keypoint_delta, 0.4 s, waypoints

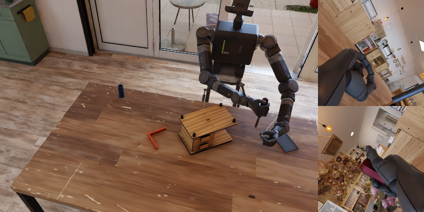R 604 945 1000, 90 -28 -32, -36 -11 -93, 0, tips 67 96 77, 21 33 81, 5 28 67, -11 27 62, -27 37 71. L 570 1150 953, -98 -17 -8, -8 1 100, 0, tips 17 -41 106, 21 -53 107, 7 -45 63, -10 -43 56, -22 -42 51. Base. Camera 2065, -1 69 73, 100 1 0

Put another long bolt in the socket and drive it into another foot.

R500499500501501500501501500t498499503i500500494m500502494r500501495l500500497 L498500504t502494497i500508495r500500500l500500500 B500500500
